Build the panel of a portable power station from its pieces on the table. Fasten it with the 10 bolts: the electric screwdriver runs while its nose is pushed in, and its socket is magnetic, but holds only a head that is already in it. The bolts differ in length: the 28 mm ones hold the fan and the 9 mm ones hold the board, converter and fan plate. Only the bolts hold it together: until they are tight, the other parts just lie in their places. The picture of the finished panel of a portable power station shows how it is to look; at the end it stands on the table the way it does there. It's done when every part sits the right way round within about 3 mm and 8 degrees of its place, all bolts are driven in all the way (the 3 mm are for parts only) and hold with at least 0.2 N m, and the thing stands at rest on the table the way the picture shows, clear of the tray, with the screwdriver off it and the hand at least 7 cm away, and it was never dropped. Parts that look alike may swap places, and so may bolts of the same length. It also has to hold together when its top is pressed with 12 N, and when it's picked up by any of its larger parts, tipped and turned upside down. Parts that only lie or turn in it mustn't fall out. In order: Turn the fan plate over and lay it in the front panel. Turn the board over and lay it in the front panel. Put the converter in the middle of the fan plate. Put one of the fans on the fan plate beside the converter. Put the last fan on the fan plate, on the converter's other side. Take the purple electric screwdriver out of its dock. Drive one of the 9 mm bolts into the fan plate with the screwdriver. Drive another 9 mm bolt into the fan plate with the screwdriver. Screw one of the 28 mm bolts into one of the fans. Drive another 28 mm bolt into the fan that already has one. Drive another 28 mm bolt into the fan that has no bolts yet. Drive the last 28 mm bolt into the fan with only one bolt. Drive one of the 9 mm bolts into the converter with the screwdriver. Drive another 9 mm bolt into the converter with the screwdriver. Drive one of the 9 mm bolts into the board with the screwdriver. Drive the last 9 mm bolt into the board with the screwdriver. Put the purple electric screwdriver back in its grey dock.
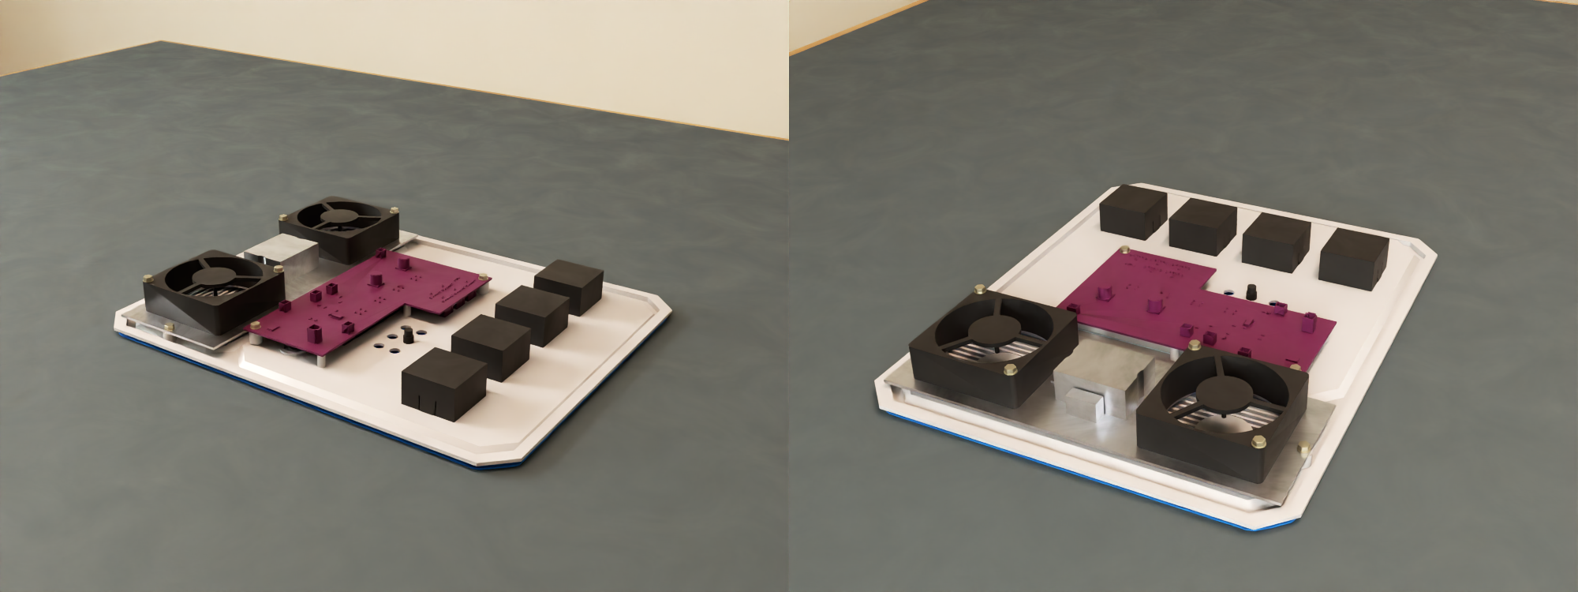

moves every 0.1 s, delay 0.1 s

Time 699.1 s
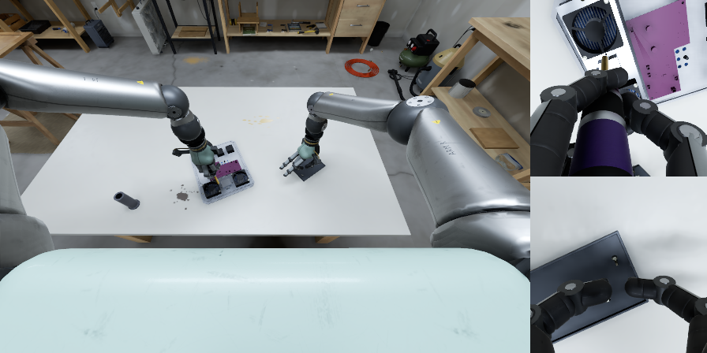C561 R547675356496597477404490473009t500485629i523603629m500513631r477603629e581569317 L450649343504600507501493600024t500509644i523498647m500467646r477510640e393538306 E500560

R500517497501501498500 L502511499
R500521497501501498500 L502512499
R501518497 L503508500
R500514498501500499500 L503503499
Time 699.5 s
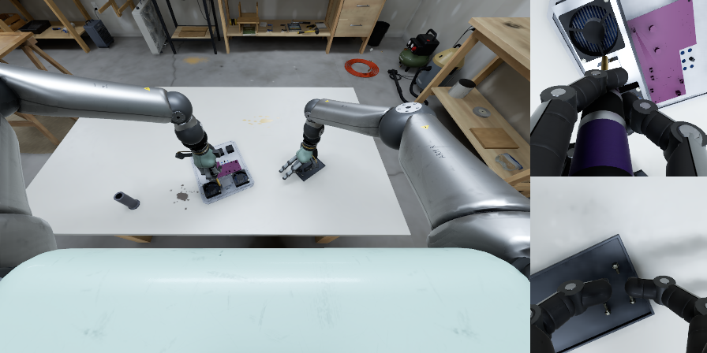C561 R547683356498597477404492473009t500485629i523603629m500513631r477603629e577574316 L451654343504600507502493600024t500509644i523498647m500467646r477510640e395541308 E500560

R500509498 L502500498
R501506498 L501499498
R501504499 L501499499
R500503499t500503501m500497500 L501499500
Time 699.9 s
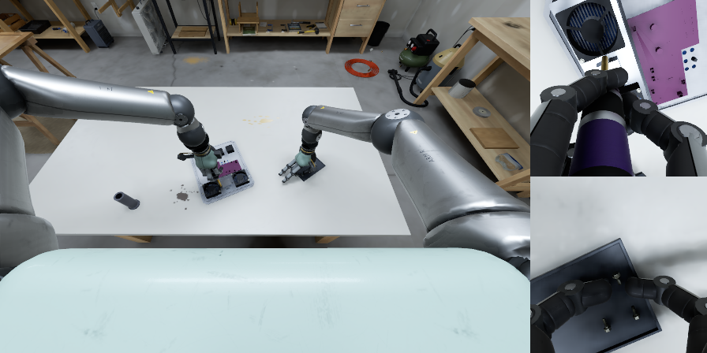C561 R547687356499597478404493473009t500485629i523603629m500512631r477603629e575576316 L452655343504600507502493600024t500509644i523498647m500467646r477510640e395541308 E500560

Rt500505500m500496500 L501499501
Rm500496501 L499499501
Rt500504501m500496501 L498498499
Rt500503501m500496501 L499498497
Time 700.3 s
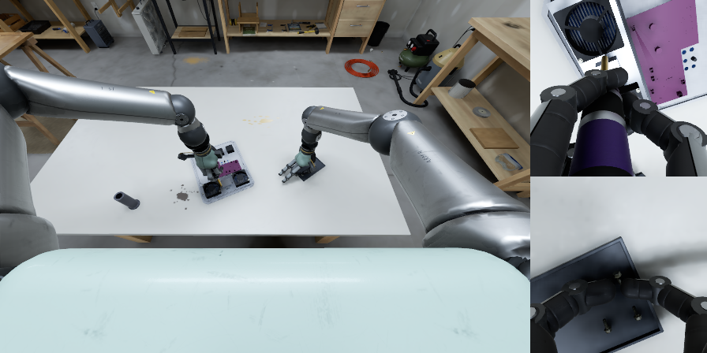C561 R547688356499598478404493473001t500490628i523603629m500508630r477603629e575576316 L451655343504600507502493600024t500509644i523498647m500467646r477510640e395541308 E500560

Rt500503501 L501498497
Rt500501501m500499500 L502499498
Rt500500499i500499501m500497498r500498502 L503499500
Rt500502498i500494505m500494496r500494505 L502499501
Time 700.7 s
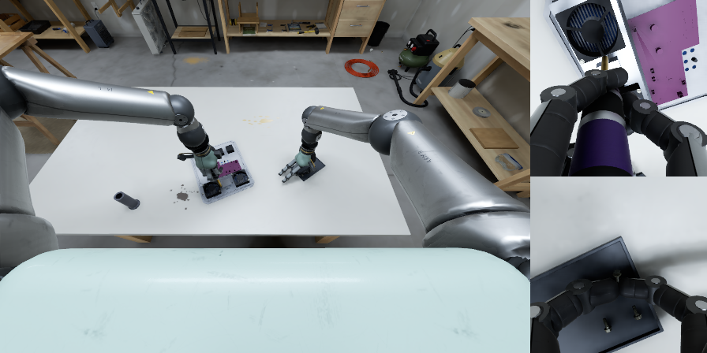C561 R547688356499598478404493473000t500491629i523603629m500506631r477603629e575576316 L452655343504600507502493600024t500509644i523498647m500467646r477510640e395542308 E500560

R500499498t500503497m500492495 L499498501
R501496498i500494505r500494505 L498498500
R501493498t500504498i500494505r500494505 L498498497
R501488499i500493505r500494505 L500498496
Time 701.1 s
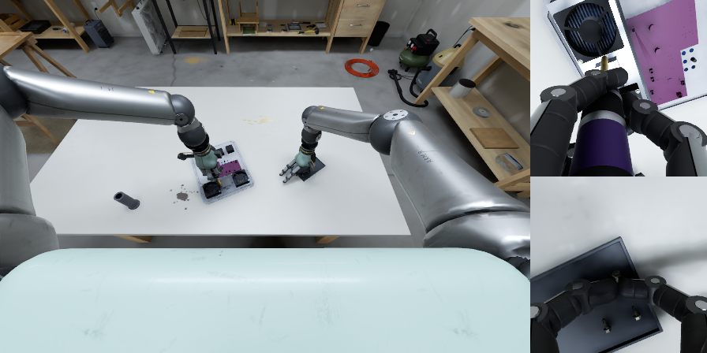C561 R547687356499598478404493473000t500491628i523596634m500506630r477597634e576575316 L451655343504600507502493600024t500508644i523498647m500467646r477510640e394542308 E500560

R500485499i500493505r500493505 L503498497
R500484498i500493504e500489503 L504498499
R501486498i500493504 L502498500
R501489499i500494504r500496502 L500499500
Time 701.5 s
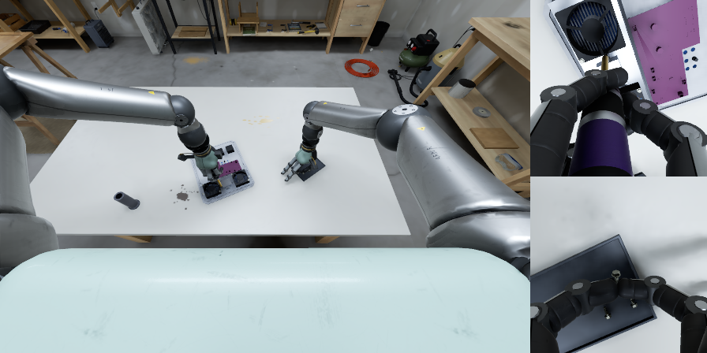C561 R547682356499598478404493473000t500491628i523588640m500506630r477589640e578571316 L452656343504600507502493600024t500508644i523498647m500467646r477510640e395542308 E500560

R501495498i500493503r500496502 L499500499
Ri500495502r500496502 L499501499
Ri500498501r500495502
Ri500497501r500495502
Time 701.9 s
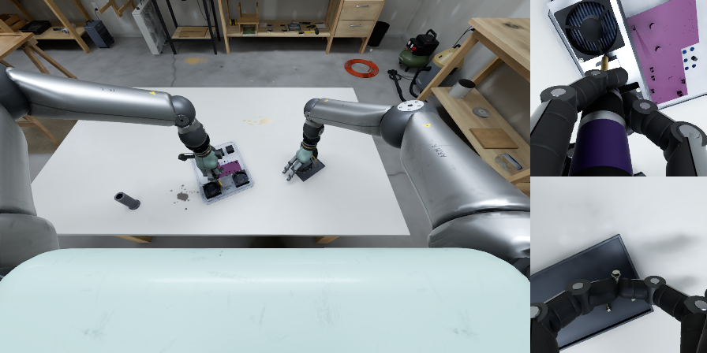C561 R547680356499598478404493473000t500491628i523581644m500506630r477584642e579571317 L452656343504600507502493600024t500508644i523498647m500467646r477510640e395542308 E500560

Rr500495502
Rr500496502
hold
hold
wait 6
